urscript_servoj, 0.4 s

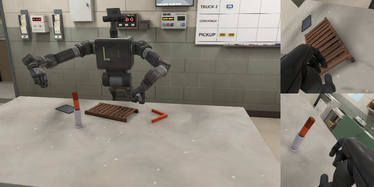R joints 76 41 -51 59 100 -61 -40, 671 -258 208, 18 27 -95, 66 68 32, 28, tips 16 17 107, 16 77 107, 7 43 74, -10 41 66, -21 39 60. L joints 72 37 -59 54 103 -96 -93, 542 272 86, -1 -1 -100, 29 96 -1, 7, tips 17 -30 105, 19 -60 105, 6 -44 67, -10 -40 60, -21 -40 55. Torso joints 250. Base. Camera 1935 513 618, -94 -15 -31, -15 99 -1
servoj([1.3194, 0.7115, -0.8923, 1.0298, 1.7464, -1.0635, -0.7042]) # right
rq_move(180) # right
set_thumb([0.016, 0.017, 0.107]) # right
set_index([0.016, 0.077, 0.107]) # right
set_middle([0.007, 0.043, 0.074]) # right
set_ring([-0.010, 0.041, 0.066]) # right
set_little([-0.021, 0.039, 0.060]) # right
servoj([1.2582, 0.6536, -1.0253, 0.9409, 1.7996, -1.6822, -1.6203]) # left
rq_move(237) # left
set_thumb([0.017, -0.030, 0.105]) # left
set_index([0.019, -0.060, 0.105]) # left
set_middle([0.006, -0.044, 0.067]) # left
set_ring([-0.010, -0.040, 0.060]) # left
set_little([-0.021, -0.040, 0.055]) # left
set_torso([0.250])
set_base([0.000, 0.000, 0.0000])

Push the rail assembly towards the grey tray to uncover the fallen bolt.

servoj([1.3202, 0.7117, -0.8923, 1.0302, 1.7463, -1.0639, -0.7035]) # right
set_middle([0.007, 0.044, 0.074]) # right
set_little([-0.021, 0.040, 0.059]) # right
servoj([1.2533, 0.6539, -1.0381, 0.9385, 1.8034, -1.6664, -1.6306]) # left
rq_move(240) # left
set_thumb([0.018, -0.032, 0.106]) # left
set_index([0.018, -0.060, 0.107]) # left
set_middle([0.006, -0.044, 0.073]) # left
set_ring([-0.010, -0.040, 0.066]) # left
set_little([-0.021, -0.039, 0.059]) # left
set_base([0.000, 0.000, -0.0004])
